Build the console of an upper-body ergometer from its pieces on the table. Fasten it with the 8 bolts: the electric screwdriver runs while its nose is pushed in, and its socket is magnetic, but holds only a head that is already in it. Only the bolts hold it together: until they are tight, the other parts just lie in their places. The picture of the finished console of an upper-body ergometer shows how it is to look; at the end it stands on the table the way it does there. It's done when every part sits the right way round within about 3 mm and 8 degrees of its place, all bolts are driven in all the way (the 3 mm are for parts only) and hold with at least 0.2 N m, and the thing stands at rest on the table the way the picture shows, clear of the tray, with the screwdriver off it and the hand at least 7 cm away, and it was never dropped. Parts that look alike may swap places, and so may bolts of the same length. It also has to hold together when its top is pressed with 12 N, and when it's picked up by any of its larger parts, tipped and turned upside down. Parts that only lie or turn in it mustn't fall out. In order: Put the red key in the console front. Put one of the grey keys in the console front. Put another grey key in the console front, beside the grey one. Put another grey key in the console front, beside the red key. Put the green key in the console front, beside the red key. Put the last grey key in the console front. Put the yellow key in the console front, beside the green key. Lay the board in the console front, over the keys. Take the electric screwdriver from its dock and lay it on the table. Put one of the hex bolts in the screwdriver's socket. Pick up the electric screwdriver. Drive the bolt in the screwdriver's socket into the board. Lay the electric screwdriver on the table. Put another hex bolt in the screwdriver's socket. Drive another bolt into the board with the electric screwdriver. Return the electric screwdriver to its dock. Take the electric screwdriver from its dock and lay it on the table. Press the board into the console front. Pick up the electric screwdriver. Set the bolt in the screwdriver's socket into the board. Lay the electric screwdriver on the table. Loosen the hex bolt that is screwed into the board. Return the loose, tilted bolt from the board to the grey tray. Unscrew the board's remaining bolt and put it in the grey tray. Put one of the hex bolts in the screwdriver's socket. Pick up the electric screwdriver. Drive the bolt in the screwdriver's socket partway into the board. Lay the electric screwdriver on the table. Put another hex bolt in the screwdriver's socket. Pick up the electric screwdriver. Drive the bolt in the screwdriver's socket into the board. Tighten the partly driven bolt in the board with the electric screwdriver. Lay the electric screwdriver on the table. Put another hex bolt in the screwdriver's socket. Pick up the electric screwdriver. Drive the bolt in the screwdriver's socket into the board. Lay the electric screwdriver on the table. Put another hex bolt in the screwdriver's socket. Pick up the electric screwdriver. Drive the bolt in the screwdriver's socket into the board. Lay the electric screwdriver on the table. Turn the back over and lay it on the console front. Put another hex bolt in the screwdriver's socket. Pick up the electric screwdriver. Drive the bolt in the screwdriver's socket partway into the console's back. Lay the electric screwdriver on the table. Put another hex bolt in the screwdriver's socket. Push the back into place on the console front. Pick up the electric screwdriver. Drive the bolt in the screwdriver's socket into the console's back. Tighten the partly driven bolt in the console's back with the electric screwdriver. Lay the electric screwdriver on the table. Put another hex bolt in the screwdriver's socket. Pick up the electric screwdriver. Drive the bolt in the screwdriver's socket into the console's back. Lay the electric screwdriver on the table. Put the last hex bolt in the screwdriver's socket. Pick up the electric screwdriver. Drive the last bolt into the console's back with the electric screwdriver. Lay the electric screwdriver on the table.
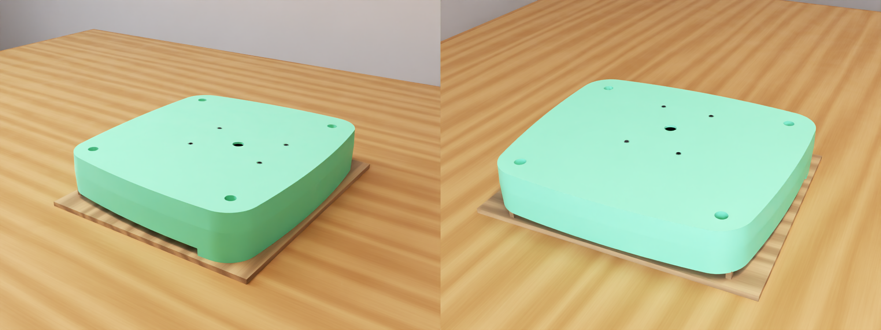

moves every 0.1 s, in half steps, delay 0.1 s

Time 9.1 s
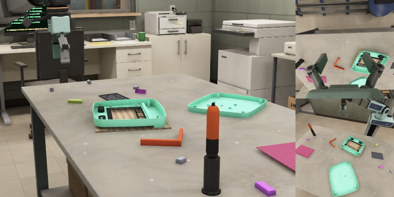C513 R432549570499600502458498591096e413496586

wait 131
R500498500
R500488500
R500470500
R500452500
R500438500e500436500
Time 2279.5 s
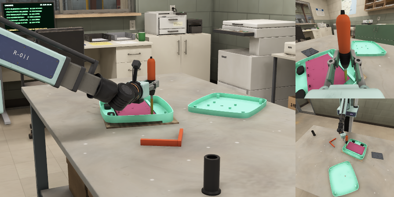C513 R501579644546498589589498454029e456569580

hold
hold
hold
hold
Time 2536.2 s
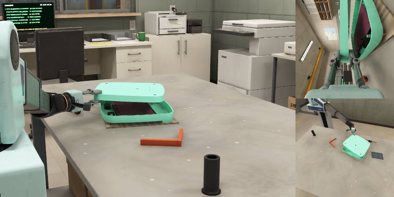C513 R452591641569503572499600496022e412581576

R499518503502496499500
hold
hold
R500498500503500497500
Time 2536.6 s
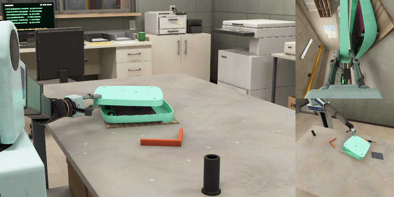C513 R452594641567503574499600496022e413586576

hold
hold
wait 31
R501502497
R500508496
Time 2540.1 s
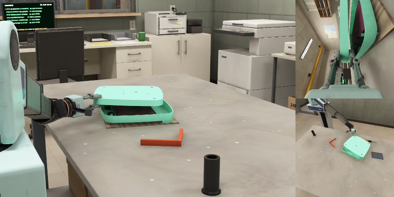C513 R452594641567503574499600496022e413586576

R500514496
R500518496
R501516497
R501516497
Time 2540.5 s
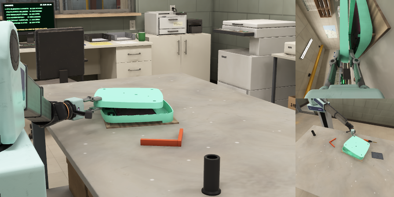C513 R452597641567503574499600496022e413588575

R502514499
R499516498
R500514500
R499512498
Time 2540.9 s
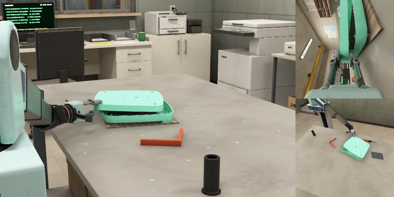C513 R452600640567503574500600496022e414591575

R502508499
hold
R500502500500500500500
hold
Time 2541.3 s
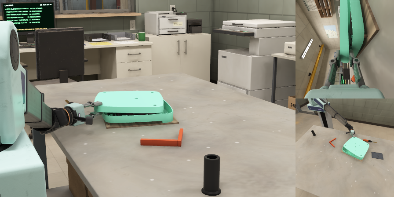C513 R452601640567502574500600498022e414593575

hold
hold
R500500500499500503518
hold
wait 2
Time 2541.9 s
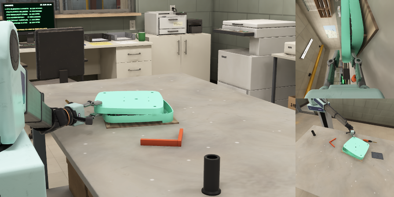C513 R452601640567502574500600497030e414593575

hold
R496502495
R492504490
R487504488
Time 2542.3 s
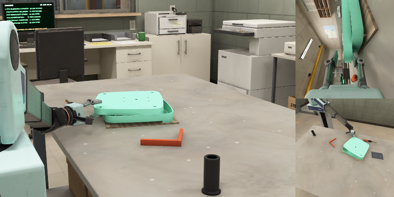C513 R452601640567503574499600497040e414593575

R487504488501500497500
R488502492
R493502494
hold
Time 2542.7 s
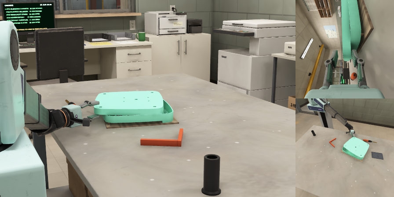C513 R450602638567502574500600498040e412594573

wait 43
R500500500500500500503
R500502500
R499502498500502500478
hold
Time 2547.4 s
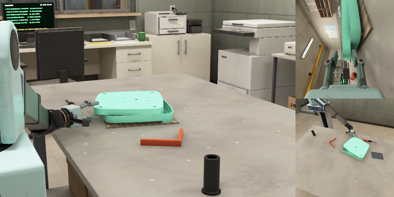C513 R450602638567502574500600498040e411594573

hold
hold
hold
hold
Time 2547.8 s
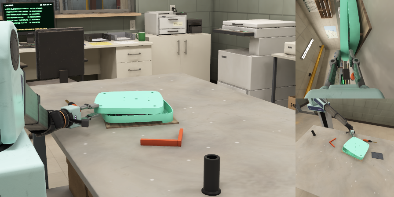C513 R450602638568501573500600498022e411594573

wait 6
R500498500
R501494497499500503500
R501490497497500503500
R501486497497500503500
R500484500495500504500
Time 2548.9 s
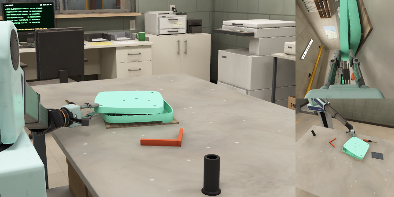C513 R450601637568503574499600497022e411593572

R502484499
R504486499
R505492496498498501500
R508496493500496500500
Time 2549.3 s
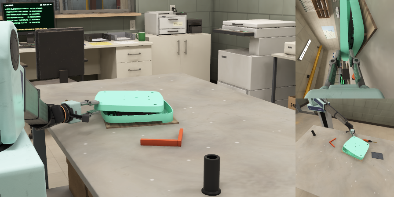C513 R450599637567506574497600495022e411589572

R513500489500494500500
R516500487499492498500
R518500485499492498500
R519500484500490500500
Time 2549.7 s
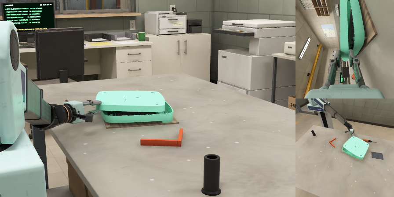C513 R452599636565506576498600494022e415588569

R521500483500490500500
R523500482500490500500
R521500483500492500500
R520500486500492500500
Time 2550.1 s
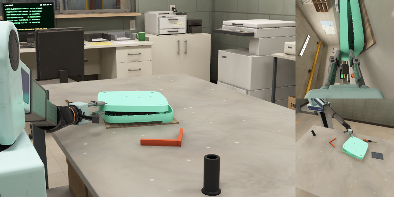C513 R456599633560506580498600495022e420588564

R519500488500494500500
R516500492500494500500
R514500492500496500500
R510498494
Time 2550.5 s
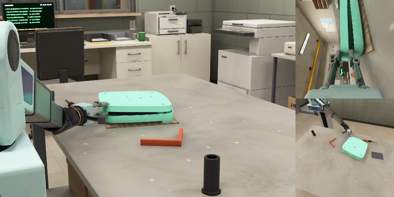C513 R459599631556505583498600495022e425588561

R507498495499498498500
hold
hold
R502500499500500500500
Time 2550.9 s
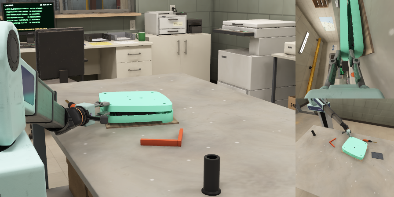C513 R460599630555506584499600494022e427588559

hold
hold
hold
hold
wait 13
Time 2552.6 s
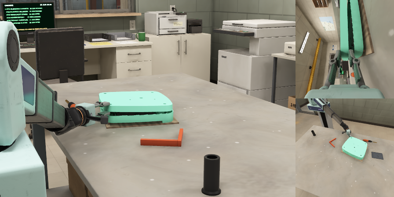C513 R460599630555506584498600494022e427588559

R499502498
R499506498502500499500
R497510499504500499500
R497512499503500497500
R497512499503500497500
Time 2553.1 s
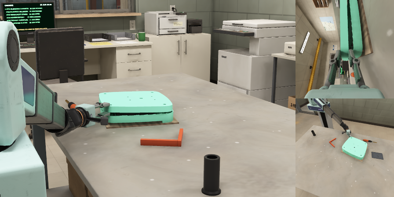C513 R460600630555504584499600496022e427590559

R499510498503500497500
hold
hold
hold
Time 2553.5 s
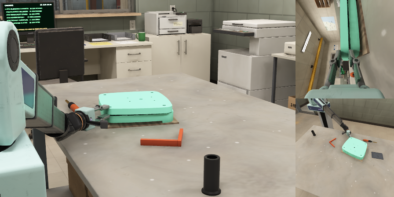C513 R460602630555502584500600497022e427593559

hold
R500500500
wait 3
R500502500500500500514
hold
hold
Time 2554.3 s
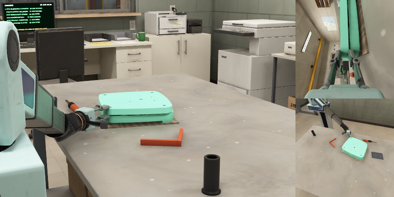C513 R460602630555502584501600497030e427593559

hold
R499500498
R494500490
R492500484
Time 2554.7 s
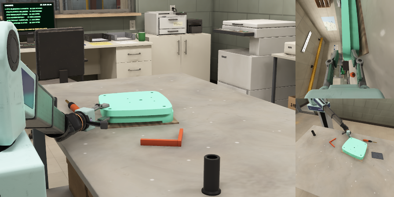C513 R460602630555502584501600497036e427593559

hold
hold
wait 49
R500500500500500500473
R498504501499500503500
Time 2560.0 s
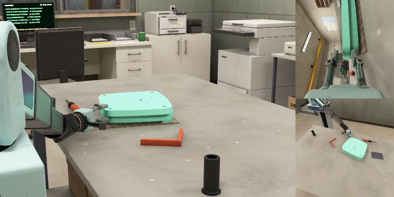C513 R459602628555502584501600497036e426593557

R498514501495500504472
R499516503493500505500
R502514506
R505506507
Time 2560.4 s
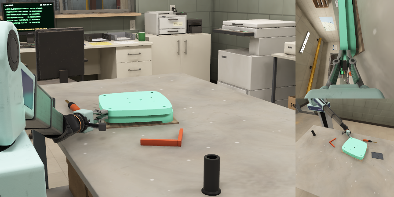C513 R459604628555505584499600495006e426593557

R506502509
R506500509
R506500509
R507502508
